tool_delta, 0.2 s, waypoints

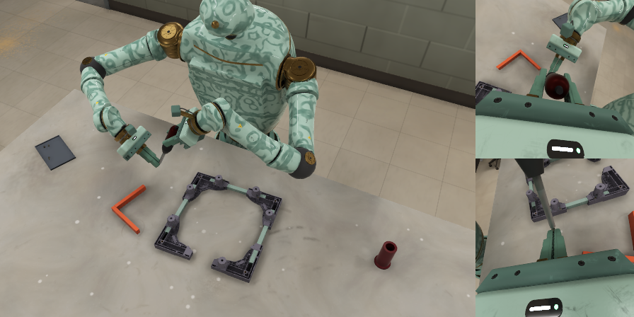R -272 1039 913, 71 61 -35, -45 0 -90, 2. L -207 888 880, -73 65 22, 21 -10 97, 32. Base. Camera 1134, 0 74 67, 100 0 0

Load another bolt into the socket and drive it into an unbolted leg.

R500500500500500500498 L499500501500500500490
